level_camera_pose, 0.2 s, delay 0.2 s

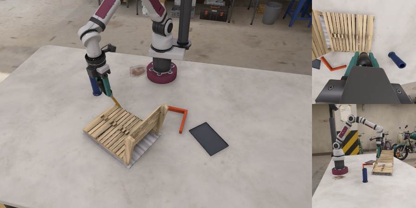R -207 581 663, 3 100 5, -77 -1 64, 31. Camera 765, 0 70 71, 100 1 0
R448645416503600505423499564031

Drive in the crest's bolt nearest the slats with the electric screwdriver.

R451642423490599488423499564000
